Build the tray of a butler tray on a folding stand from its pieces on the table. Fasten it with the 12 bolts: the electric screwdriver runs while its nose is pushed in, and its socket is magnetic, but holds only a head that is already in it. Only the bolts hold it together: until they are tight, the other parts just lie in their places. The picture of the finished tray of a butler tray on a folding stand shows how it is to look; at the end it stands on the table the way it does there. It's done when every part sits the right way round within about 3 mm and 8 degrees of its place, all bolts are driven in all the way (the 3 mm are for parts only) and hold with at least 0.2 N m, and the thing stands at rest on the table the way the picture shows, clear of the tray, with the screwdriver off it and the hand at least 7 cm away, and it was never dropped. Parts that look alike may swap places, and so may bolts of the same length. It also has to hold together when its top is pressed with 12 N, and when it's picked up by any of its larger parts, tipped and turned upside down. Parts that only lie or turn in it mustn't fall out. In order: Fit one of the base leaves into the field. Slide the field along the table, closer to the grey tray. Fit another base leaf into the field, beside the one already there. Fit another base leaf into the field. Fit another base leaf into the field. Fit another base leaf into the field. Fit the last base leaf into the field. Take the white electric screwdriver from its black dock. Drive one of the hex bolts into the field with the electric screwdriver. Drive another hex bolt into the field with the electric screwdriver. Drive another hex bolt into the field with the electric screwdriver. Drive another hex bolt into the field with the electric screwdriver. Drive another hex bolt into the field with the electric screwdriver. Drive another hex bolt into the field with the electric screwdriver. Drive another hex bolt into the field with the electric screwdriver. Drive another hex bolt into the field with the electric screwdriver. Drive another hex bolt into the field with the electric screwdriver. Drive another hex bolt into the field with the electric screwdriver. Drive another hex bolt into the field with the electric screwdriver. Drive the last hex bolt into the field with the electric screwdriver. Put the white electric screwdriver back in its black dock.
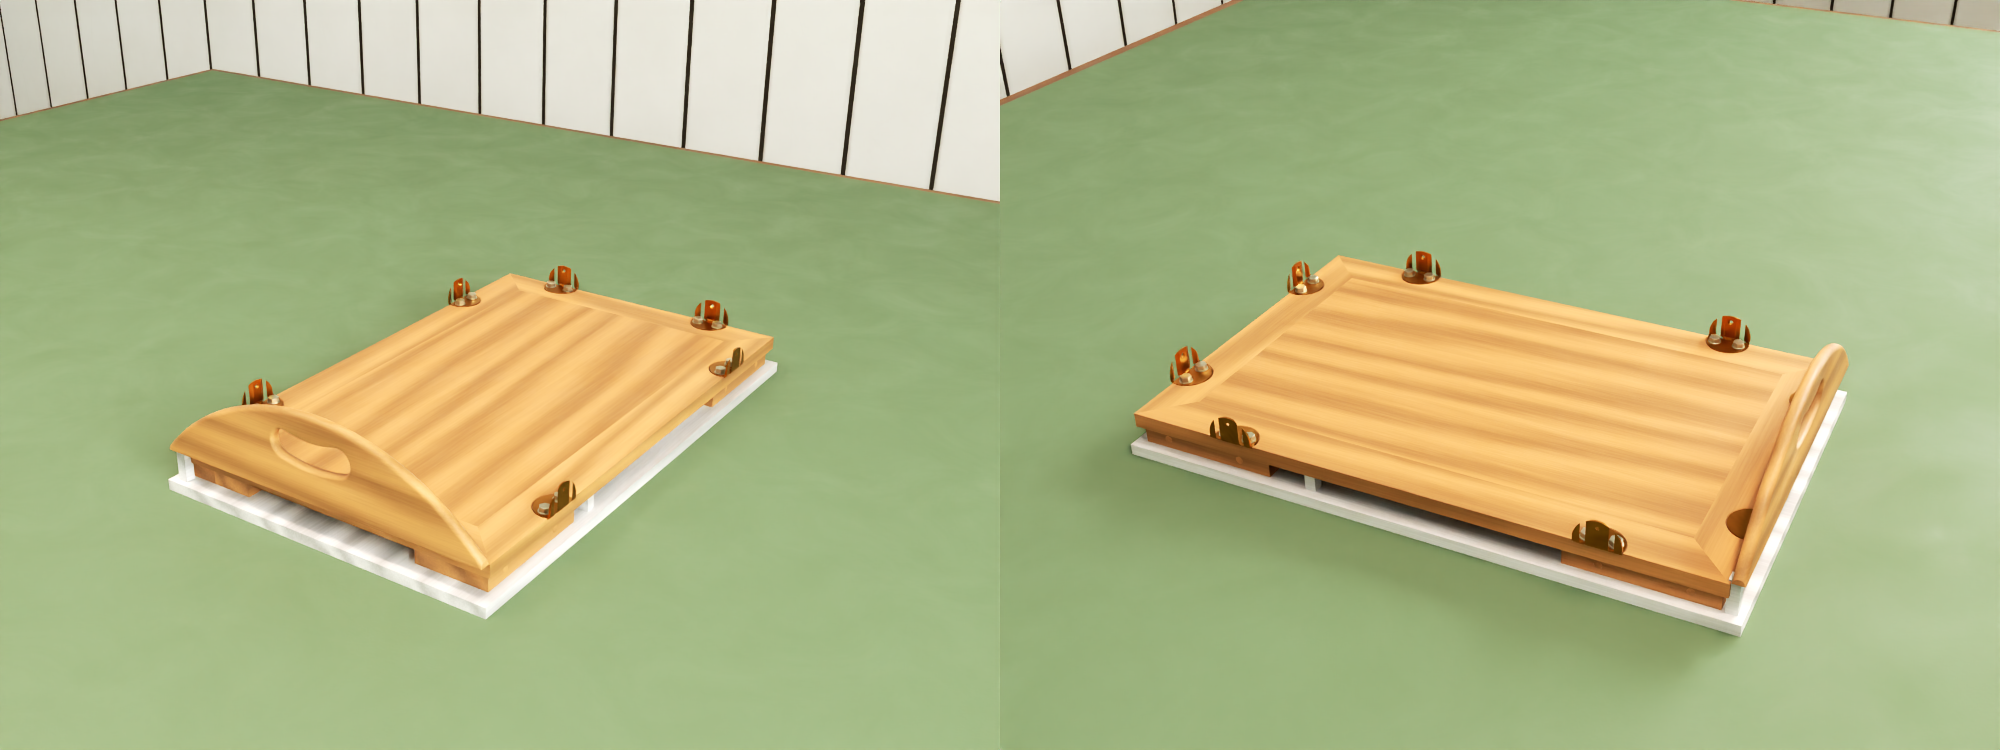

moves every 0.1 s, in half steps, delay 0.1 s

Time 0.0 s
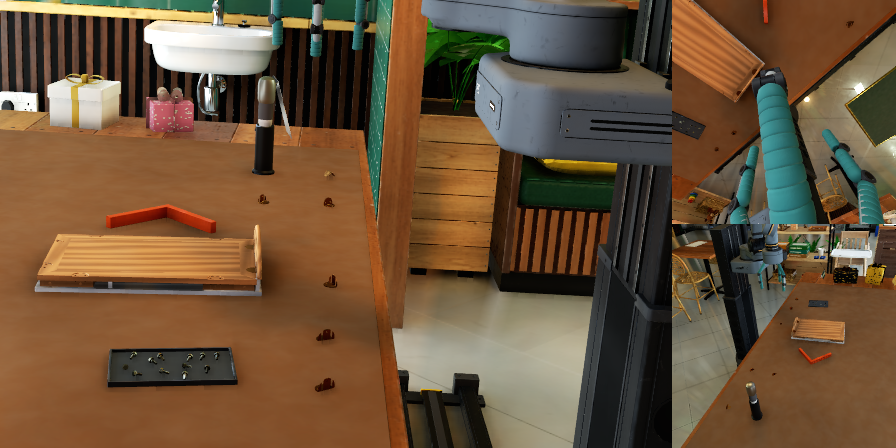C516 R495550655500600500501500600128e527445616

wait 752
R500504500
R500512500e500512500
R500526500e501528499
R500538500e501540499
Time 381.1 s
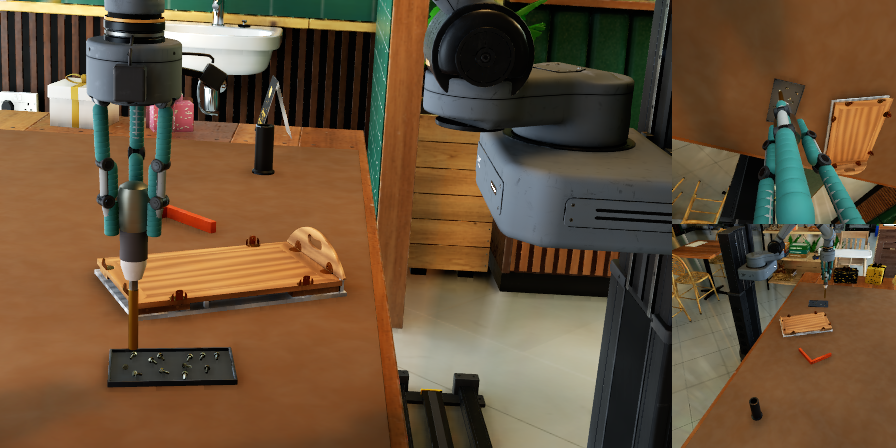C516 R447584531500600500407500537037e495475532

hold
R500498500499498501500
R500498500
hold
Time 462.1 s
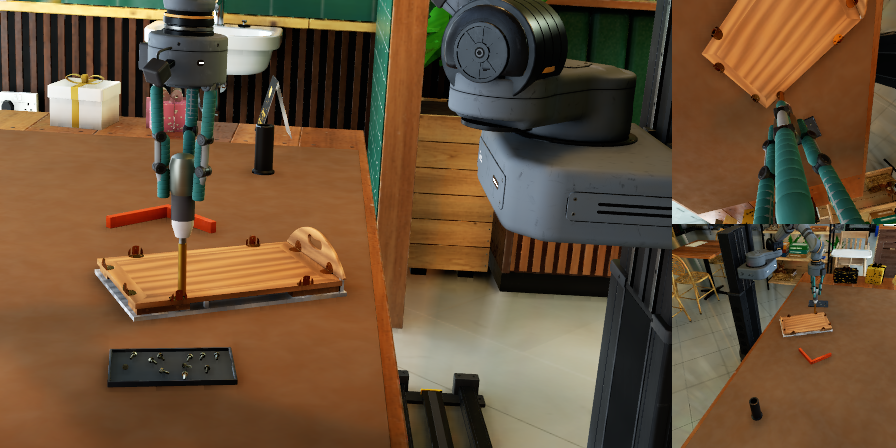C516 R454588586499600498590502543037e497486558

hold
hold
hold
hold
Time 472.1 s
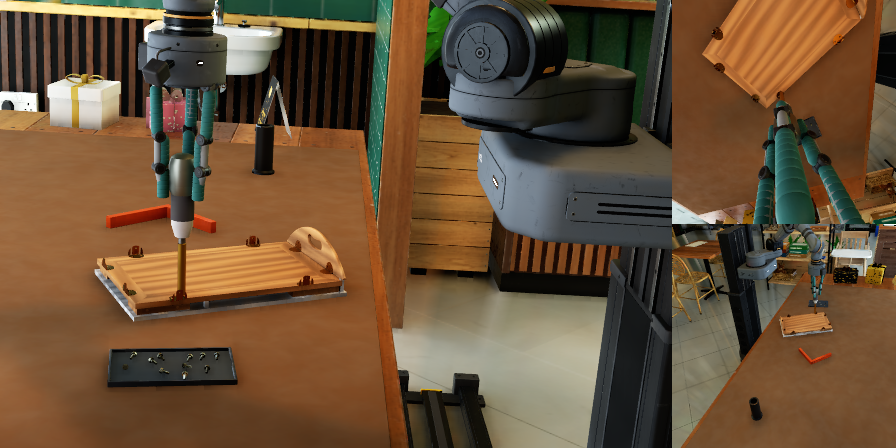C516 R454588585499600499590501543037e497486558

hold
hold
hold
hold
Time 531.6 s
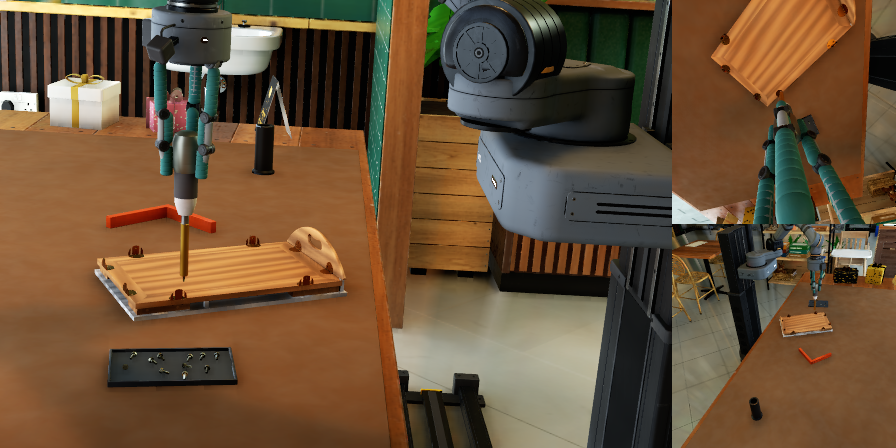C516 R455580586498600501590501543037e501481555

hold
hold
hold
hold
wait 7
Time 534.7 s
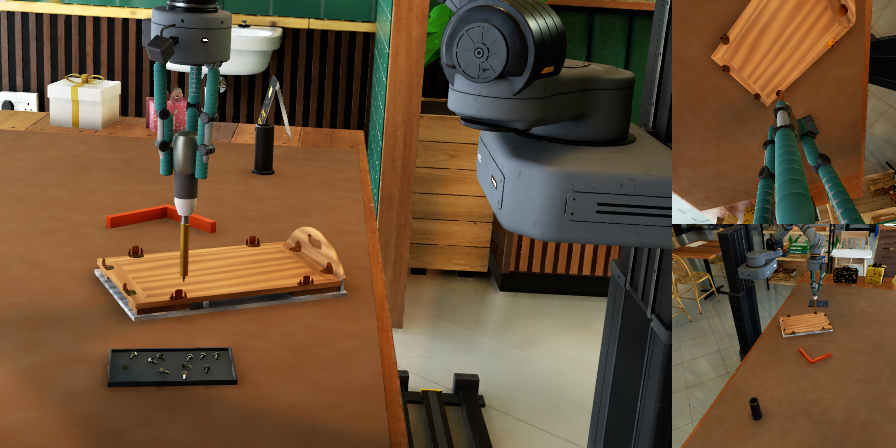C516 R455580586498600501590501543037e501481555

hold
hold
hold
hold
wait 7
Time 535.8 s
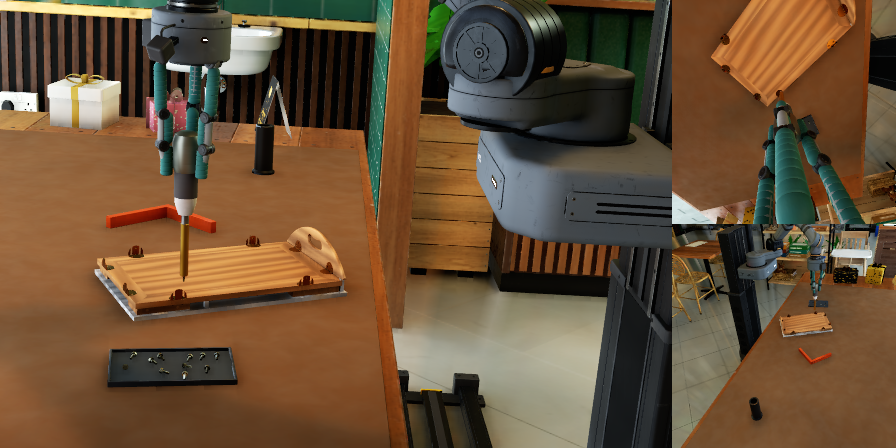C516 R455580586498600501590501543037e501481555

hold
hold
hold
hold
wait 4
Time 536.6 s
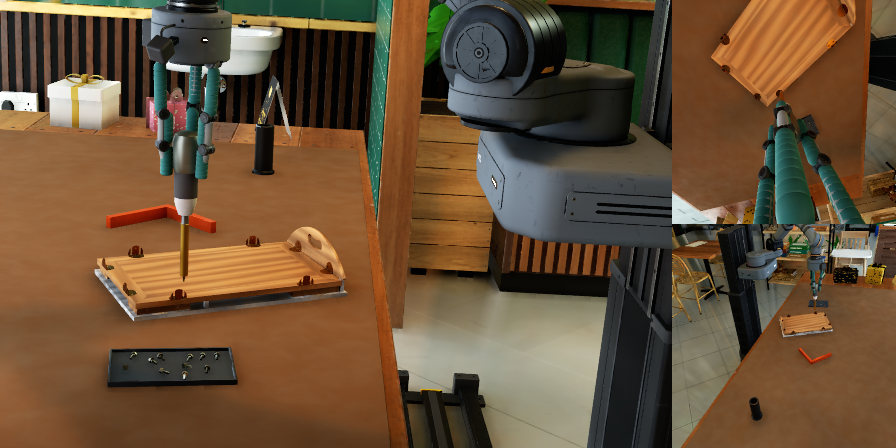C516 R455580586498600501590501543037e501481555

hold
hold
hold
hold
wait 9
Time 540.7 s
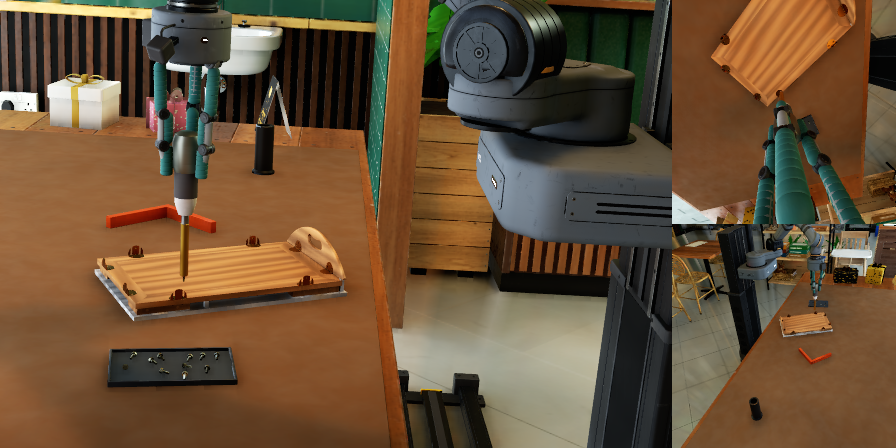C516 R455580586498600501590501543037e501481555

hold
hold
hold
hold
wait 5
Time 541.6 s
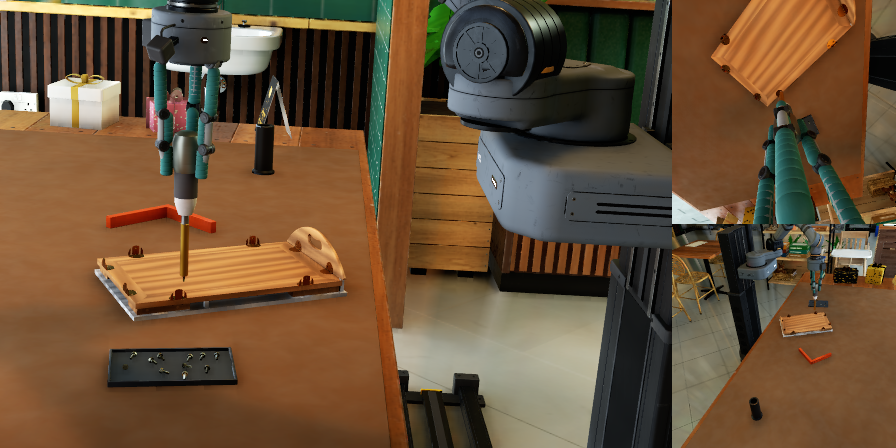C516 R455580586498600501590501543037e501481555

hold
hold
hold
hold
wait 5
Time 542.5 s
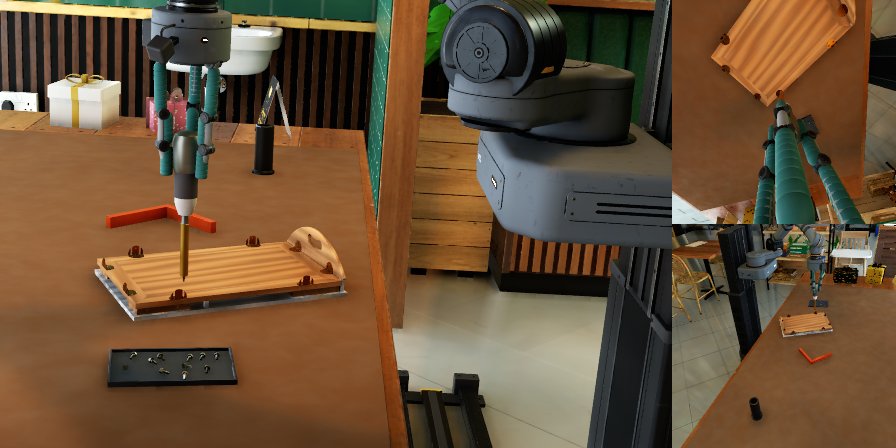C516 R455580586498600501590501543037e501481555

hold
hold
hold
hold
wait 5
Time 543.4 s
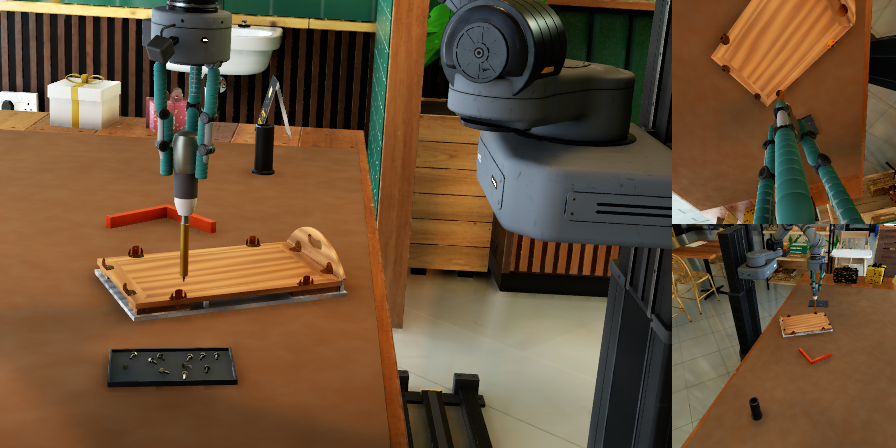C516 R455580586498600501590501543037e501481555

hold
hold
hold
hold
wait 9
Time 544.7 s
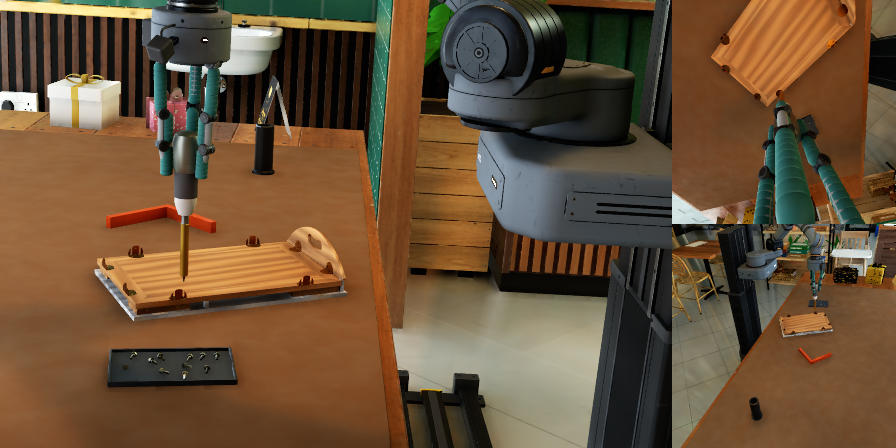C516 R455580586498600501590501543037e501481555

hold
hold
hold
hold
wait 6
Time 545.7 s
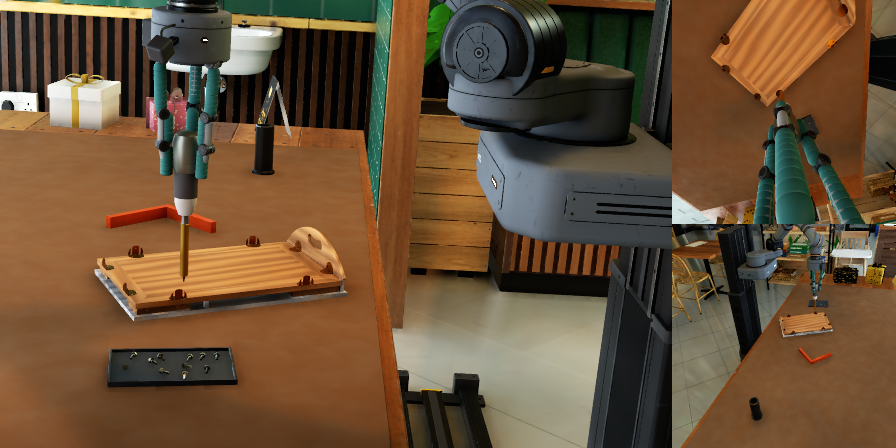C516 R455580586498600501590501543037e501481555

hold
hold
hold
hold
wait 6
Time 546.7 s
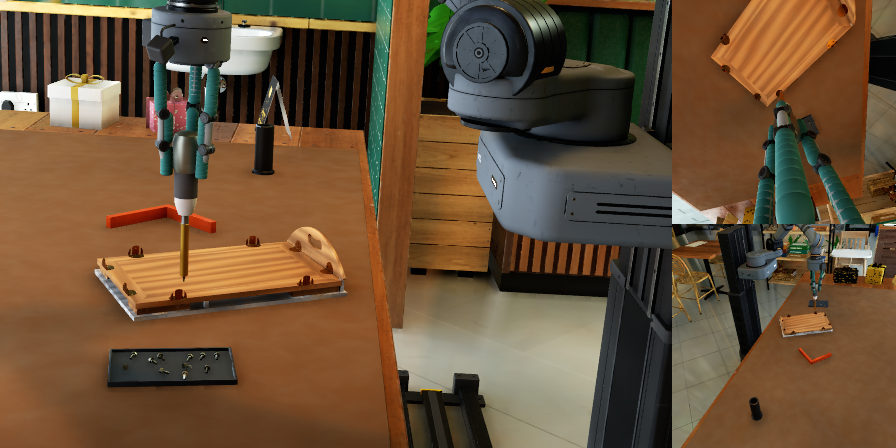C516 R455580586498600501590501543037e501481555

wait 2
R500500500
R500504500
R499508499
R497510497
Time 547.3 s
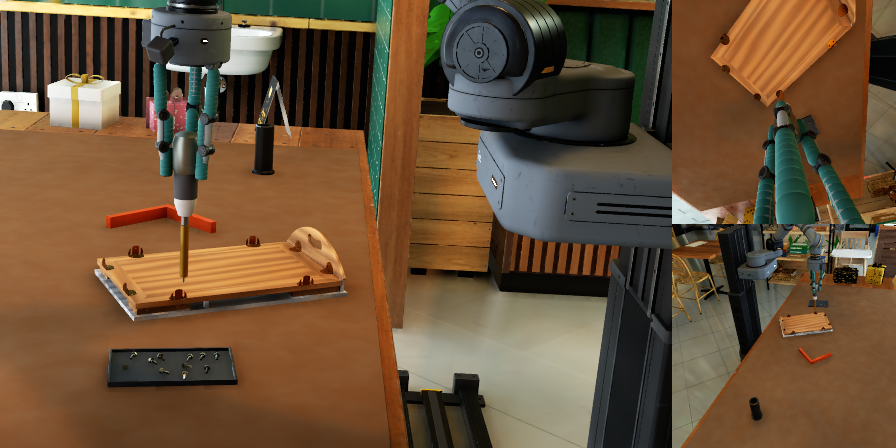C516 R455581586498600501590501543037e501482555

R496510498
R497508500
R499508499
R500506500
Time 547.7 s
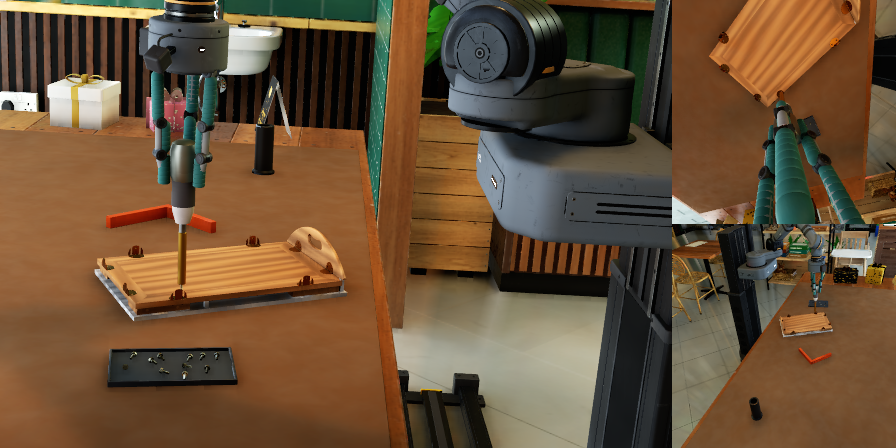C516 R454583586498600501590501543037e499483556

R501504499
R501504499
R501504499
R501504499
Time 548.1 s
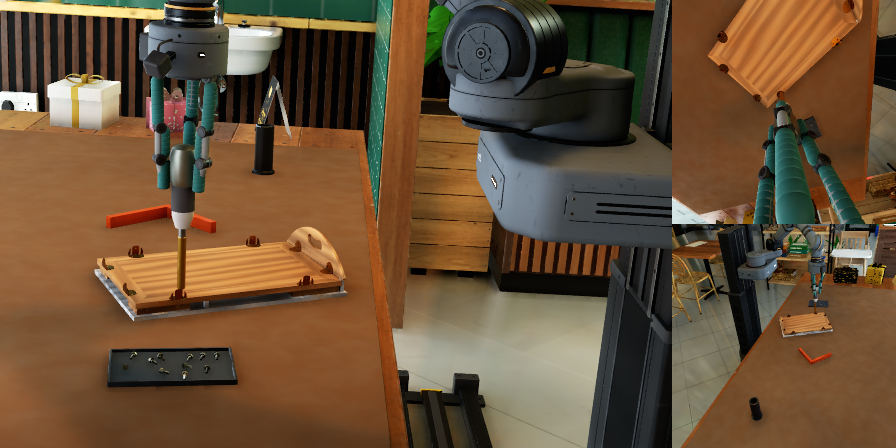C516 R454585586498600501590501543037e499484556

R501504499
R501504499
R500504500
hold
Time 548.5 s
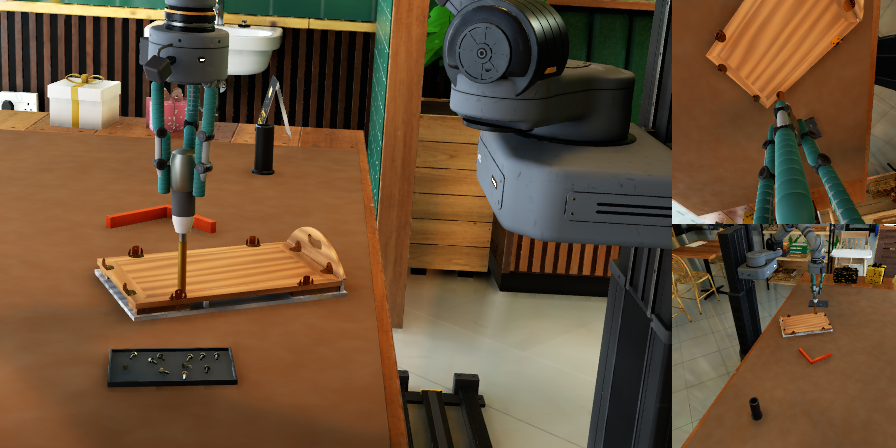C516 R454586585498600501590501543037e499484556

R499502501
hold
hold
hold
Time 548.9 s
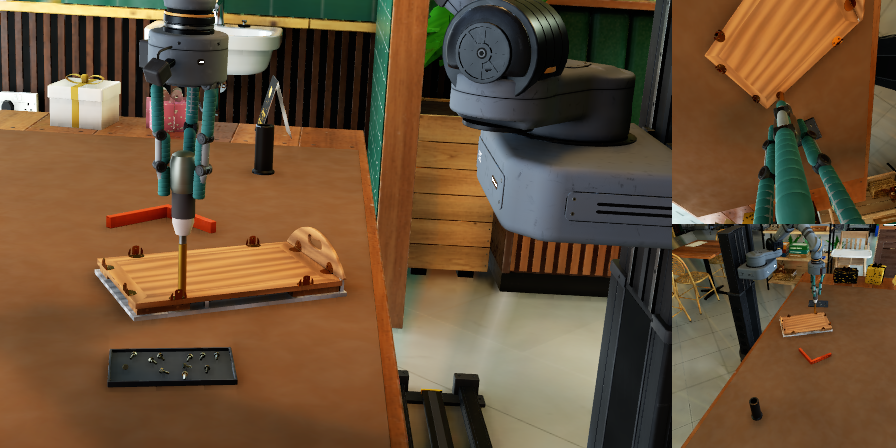C516 R454587585499600501590501543037e498485556

hold
hold
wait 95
R501502501
hold
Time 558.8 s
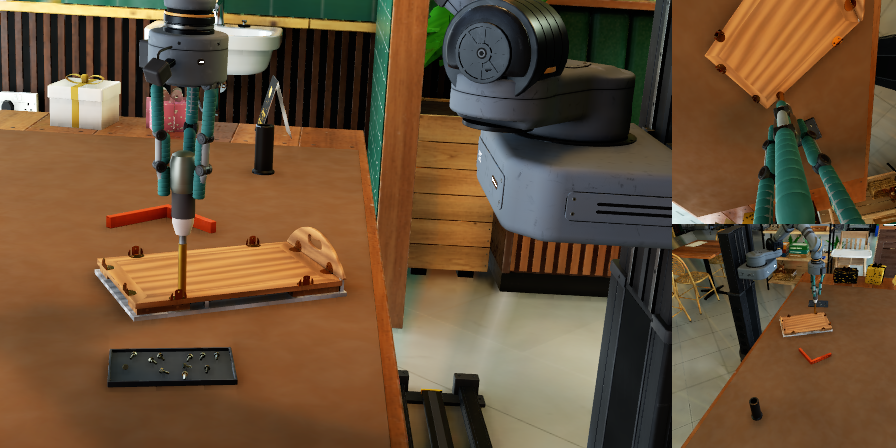C516 R454587585499600501590501543037e498485556

R500506500
R499508499
R499508499
R500508500
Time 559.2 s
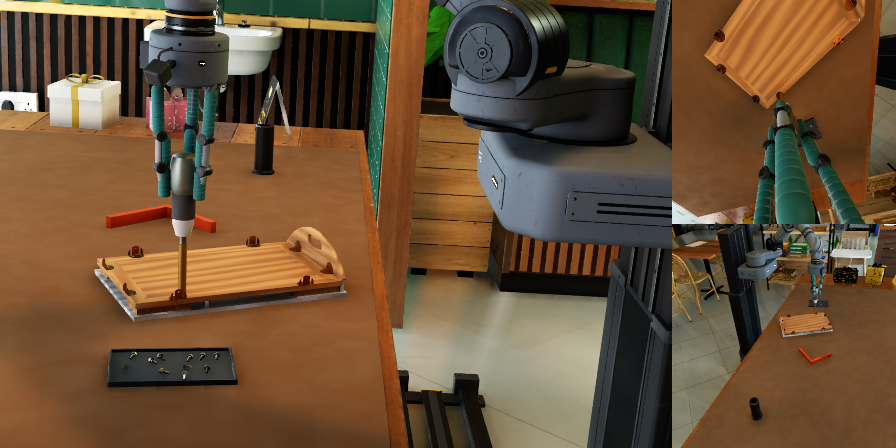C516 R454587585498600501590501543037e498485556

R500510500
R500510500
R500510500
hold
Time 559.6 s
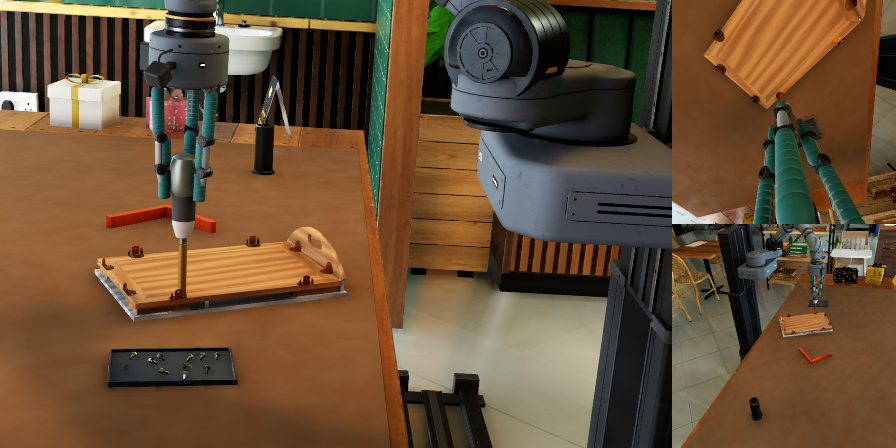C516 R454588585498600501590501543037e498485556

hold
hold
R501508501
hold
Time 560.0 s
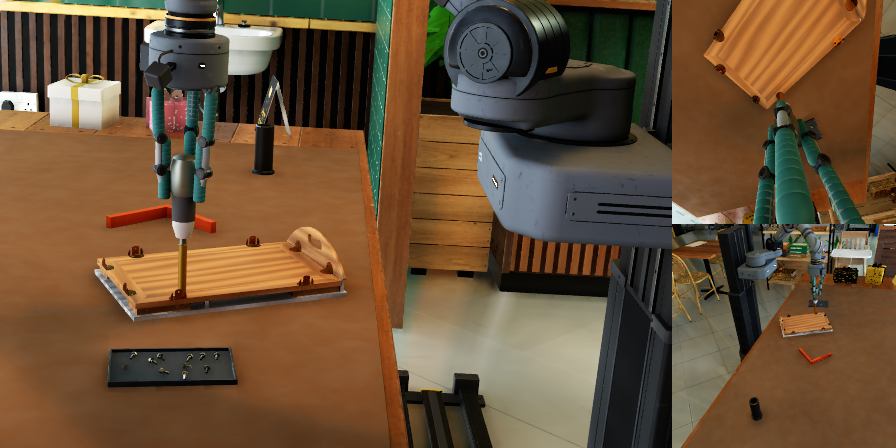C516 R454588585498600501590501543037e498485556

hold
R500508500
hold
hold
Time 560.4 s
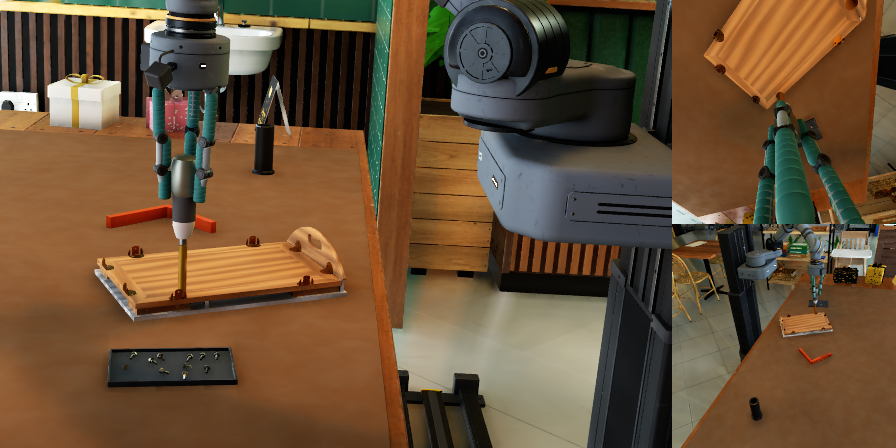C516 R455588585498600501590501543037e498485557

R500508500
hold
hold
hold
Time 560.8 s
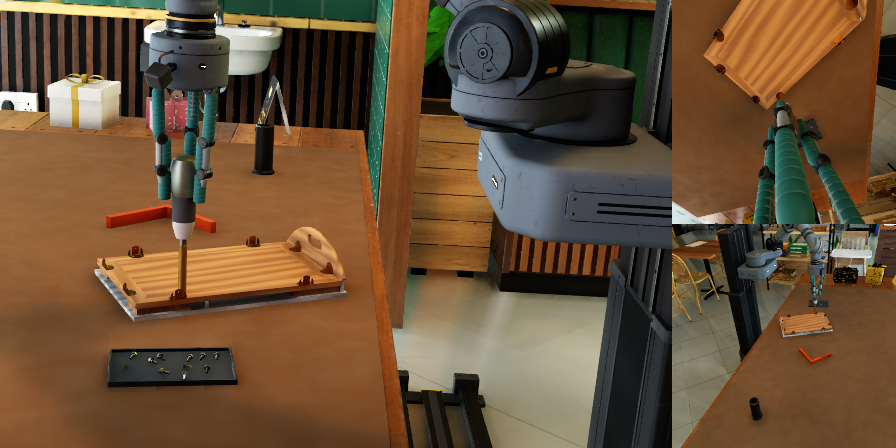C516 R454588585498600501590501543037e498485556

hold
hold
hold
hold
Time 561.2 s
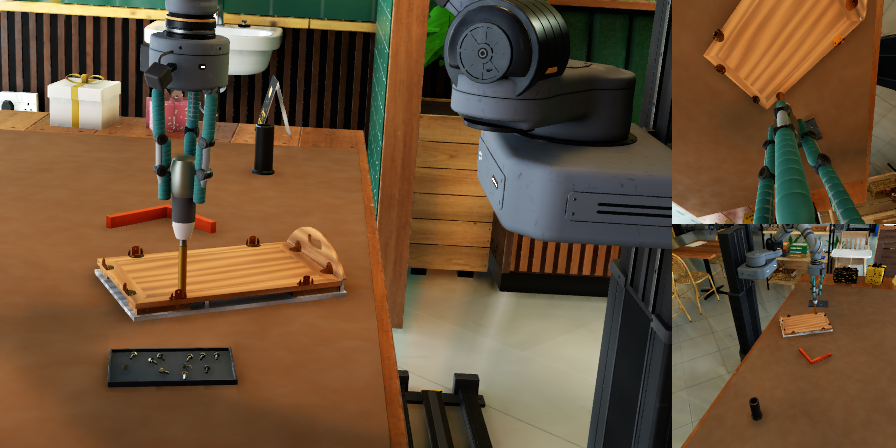C516 R454588585498600501590501543037e498485556

hold
hold
hold
hold
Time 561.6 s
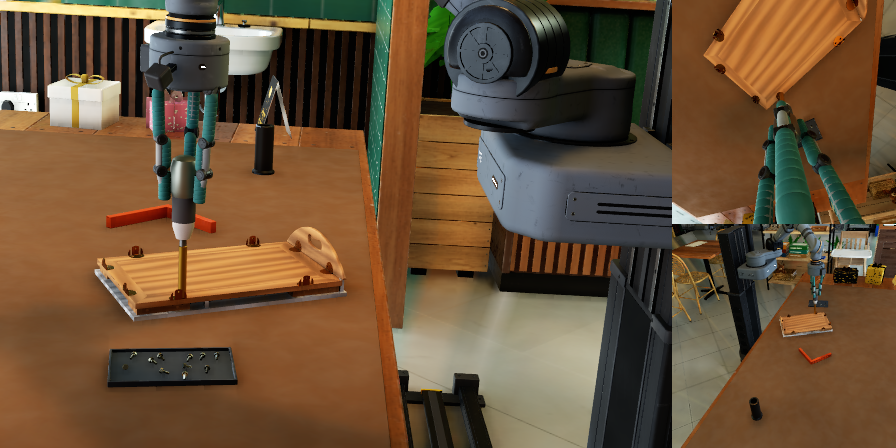C516 R454589585498600501590501544037e498485556

hold
hold
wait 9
R501500501
R501494501
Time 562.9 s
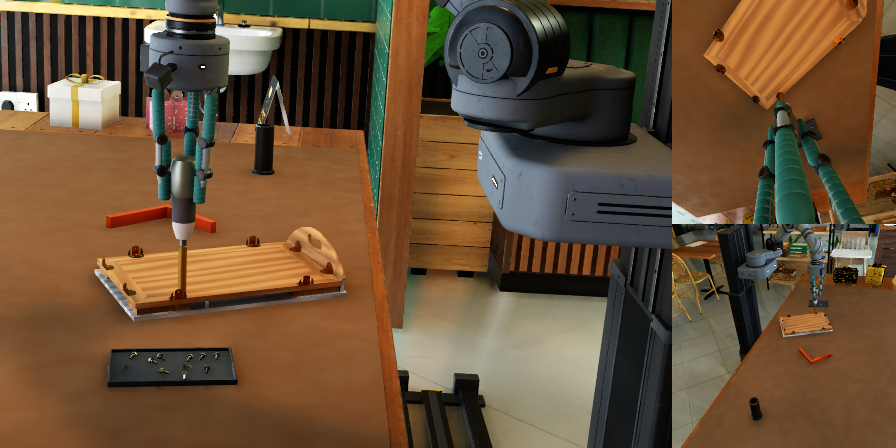C516 R454588585498600501590501543037e498485556

R503496500500498500500
R501496499501494499500
R501494499501492499500
R500494500501492499500
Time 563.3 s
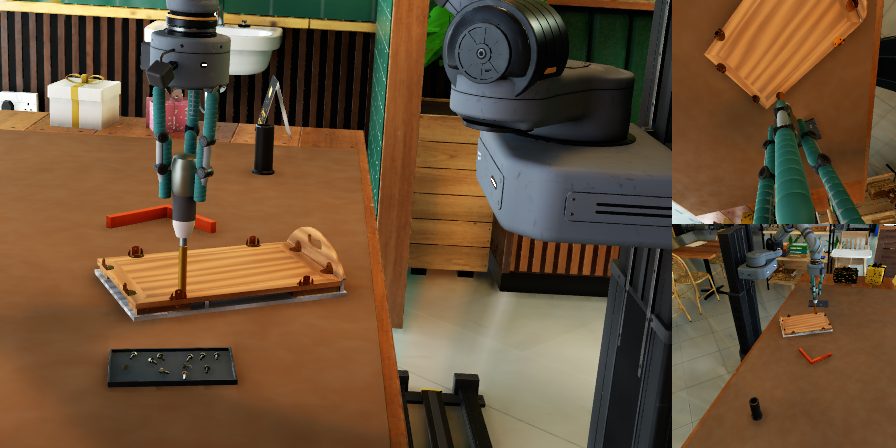C516 R455588585498600501589501545037e499484556

R500494500500498500500
R500494500500504500500
R501494501
R500494500500500500500
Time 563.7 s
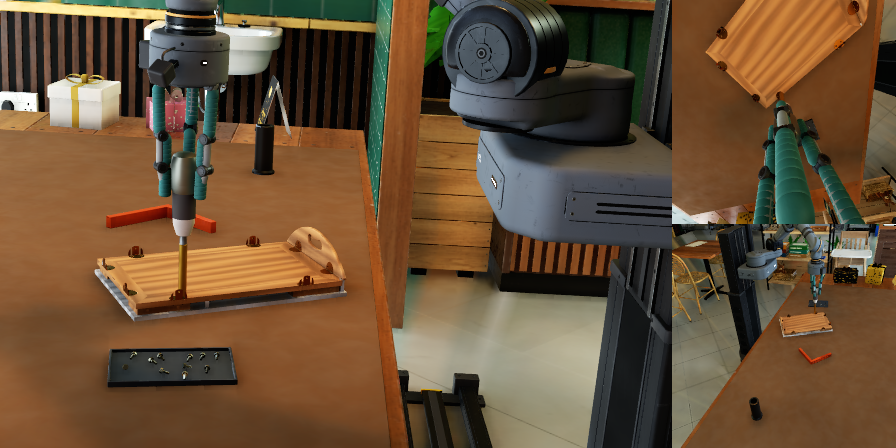C516 R455587585498600502588501547037e499484556

hold
hold
R500498500
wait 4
R501494501
R501488501
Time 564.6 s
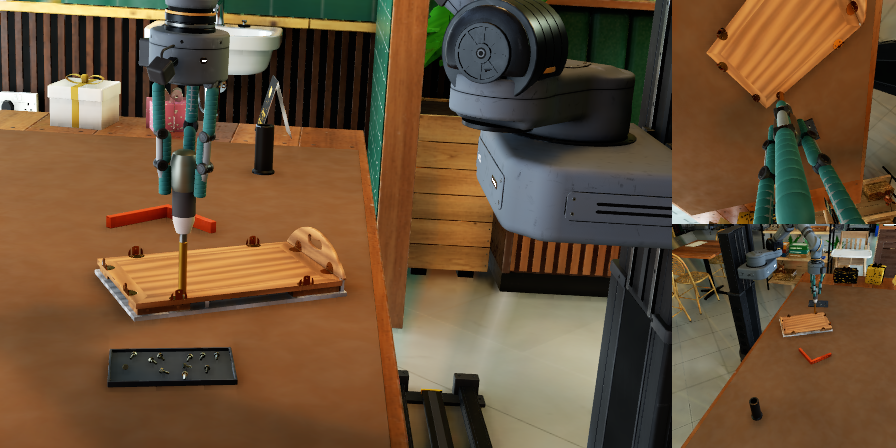C516 R454587585498600502588501547037e499484556

R501482504
R501476504
R501474504
R503476506
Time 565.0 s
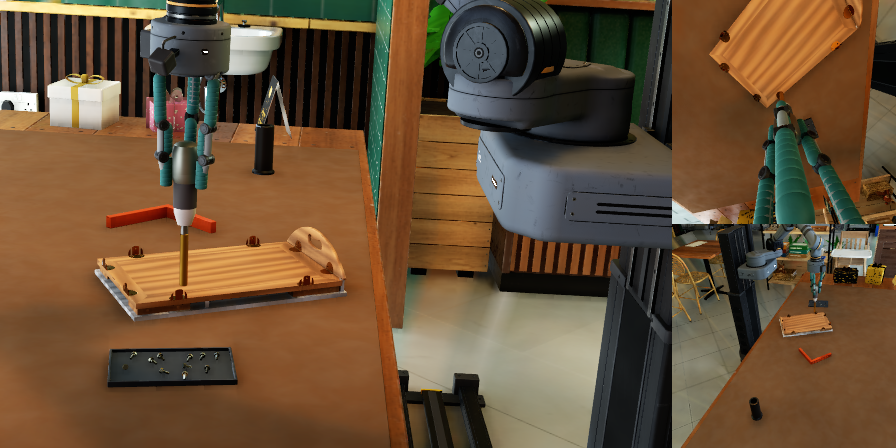C516 R455583586498600501588501547037e500482556

R501484504
R500492503
R500496500
hold
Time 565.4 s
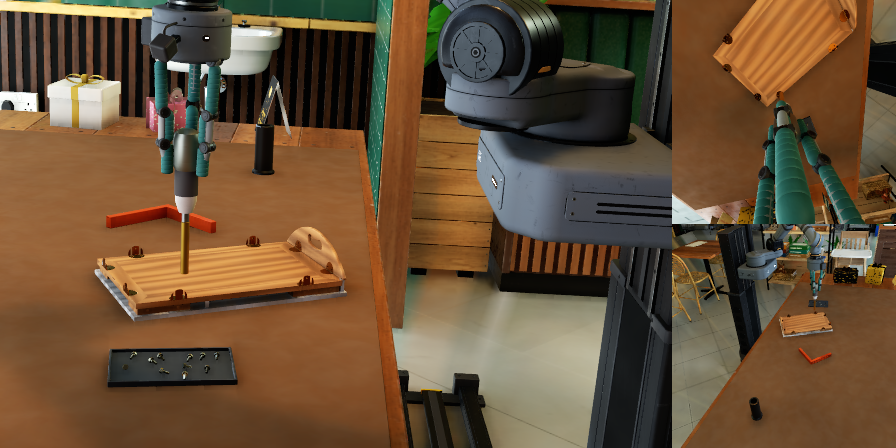C516 R455580587498600502588501547037e500481556

hold
hold
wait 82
R499498493500508500500
R499498484500518500500
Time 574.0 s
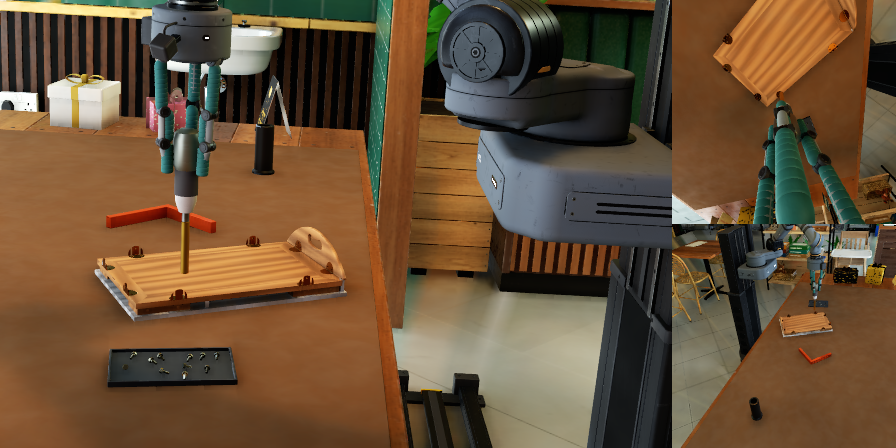C516 R455580587498600502589501546037e501481556

R497498470500530500500
R496498460500540500500e504506472
R494496450500552500500
R492494445500560500500
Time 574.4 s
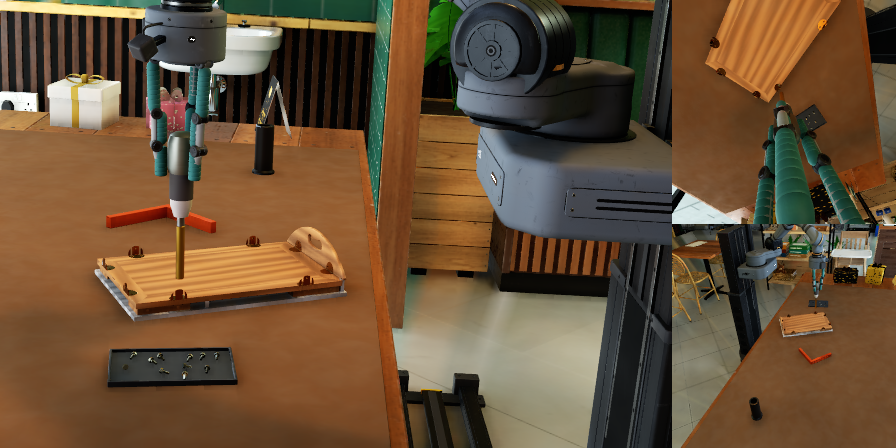C516 R454580580499600502598501522037e501481552

R492492442500564500500
R491488440500564500500
R491490435500564500500
R489492433500564500500
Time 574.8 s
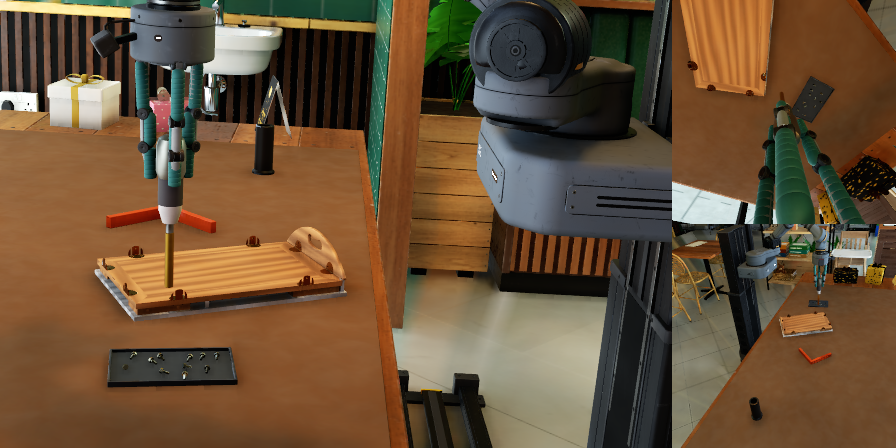C516 R452578567500600502597501474037e502481544

R489496436500566500500
R491500437500566500500
R493506440500564500500
R493510440499564501500e500518470
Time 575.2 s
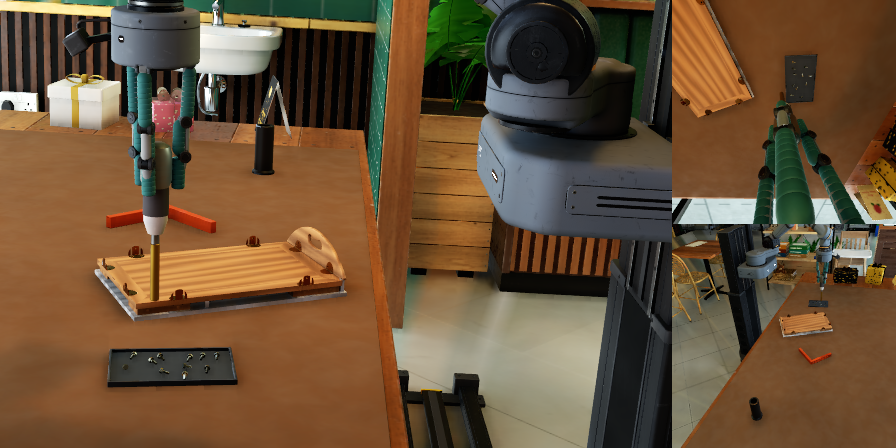C516 R450578553501600502573501431037e502482536

R492514442499564501500
R490516443500564500500
R489518450500556500500
R491516462500546500500
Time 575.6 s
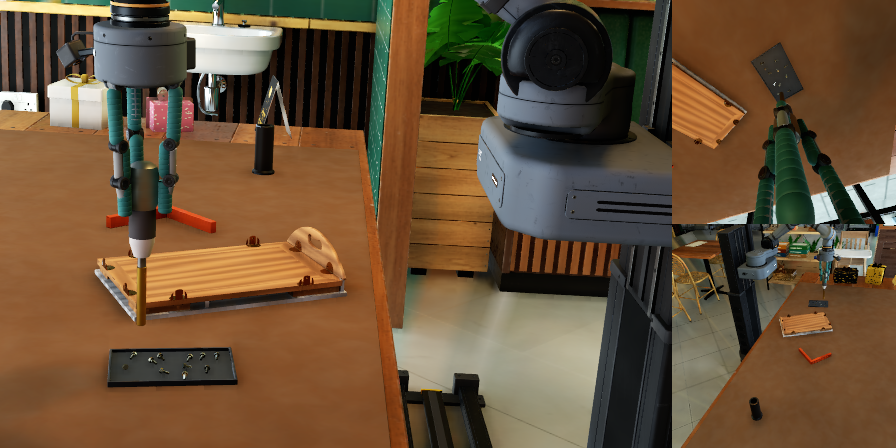C516 R448582540502600502533501406037e501486530

R495512472499532501500
R496506481499520501500
R499502493500510500500
hold
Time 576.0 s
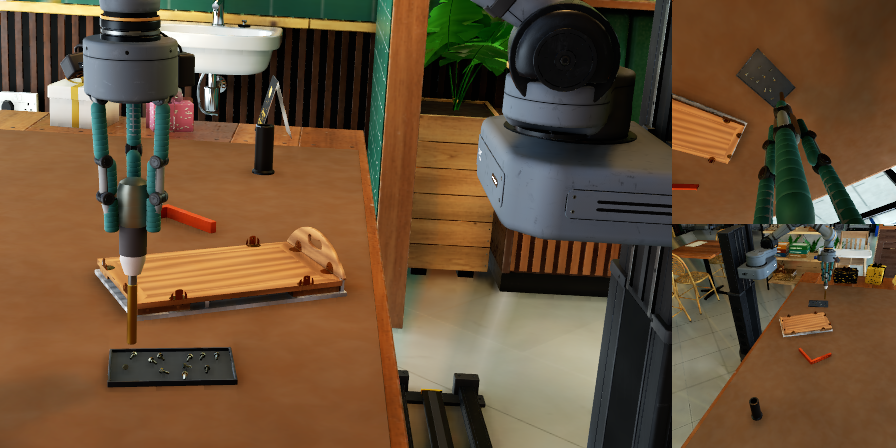C516 R447584535502600501512501401037e500488527

R500498500
hold
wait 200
R500500500
R499506501
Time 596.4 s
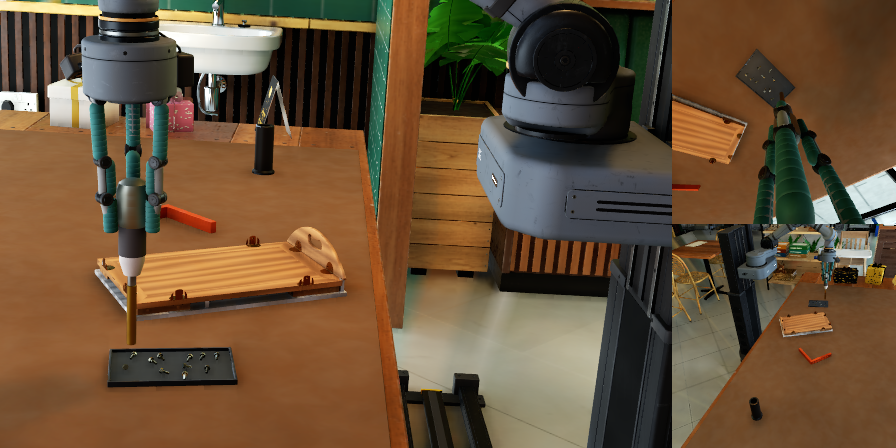C516 R447584535502600501512501401037e499488526

R494512503
R493520504
R493526504
R496524504
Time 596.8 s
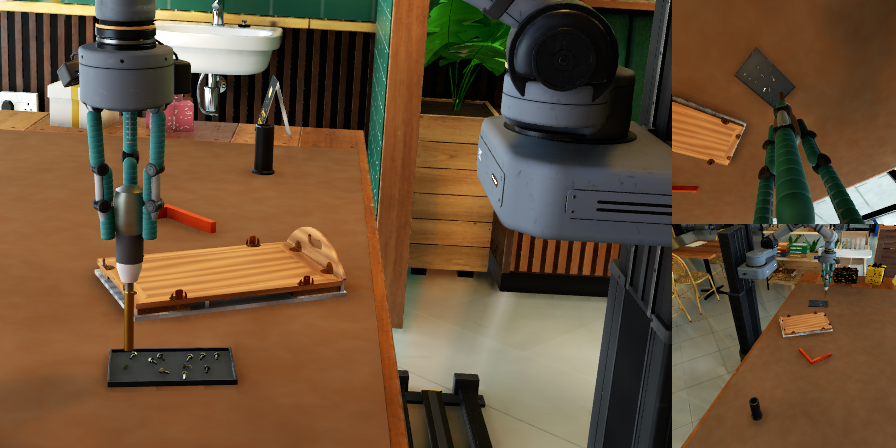C516 R446587535502600501512501401037e498490527

R499516501
R501508499500496500500
R501504499500486500500
R500500497500468500500
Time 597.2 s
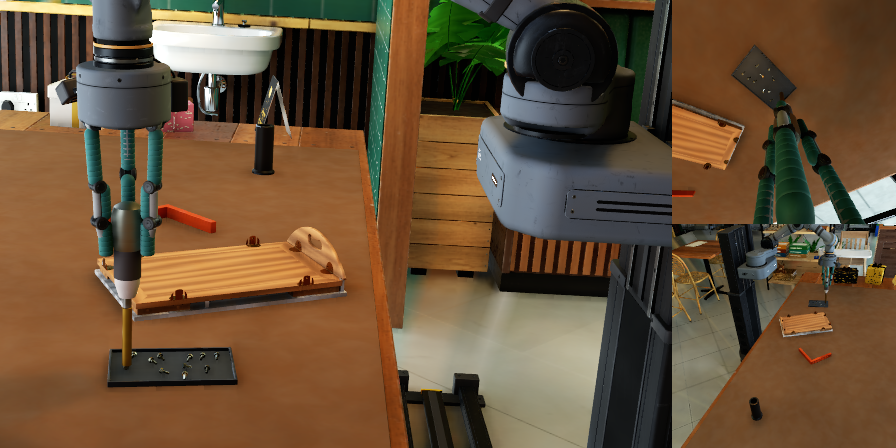C516 R445592536502600501513501401037e496493527

R499500496500450500500
R497500494500434500500
R499500493500424500500
R499502493500420500500e503498494
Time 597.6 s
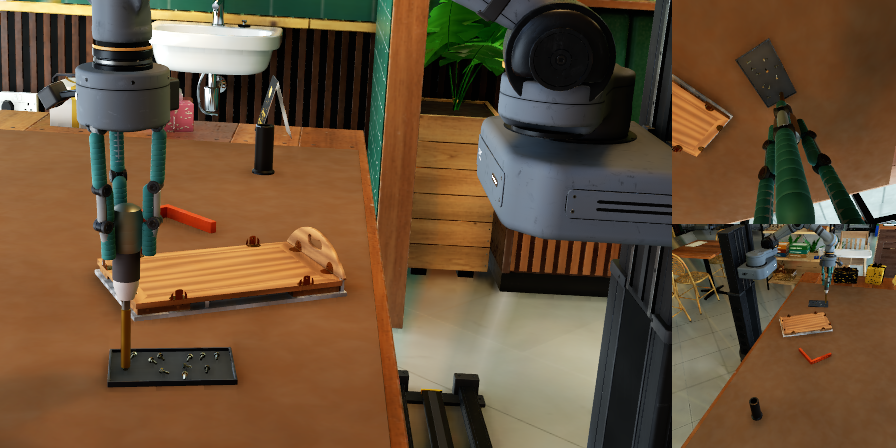C516 R445592535502600502547501412037e496492526

R500502492500418500500
R500502492500420500500
R499502493500420500500
R500502494499420499500
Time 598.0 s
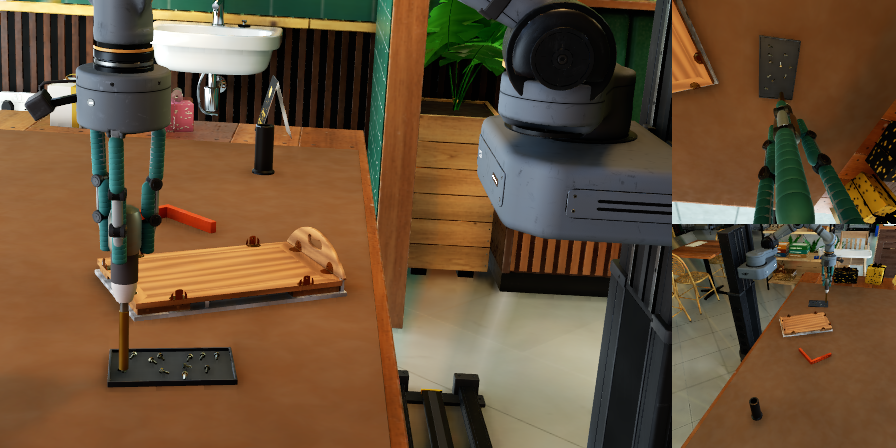C516 R445592533500600503589501454037e496490525

R500502494499420499500
R500502492499418499500
R500502492500418500500
R500500492500420500500e501498499
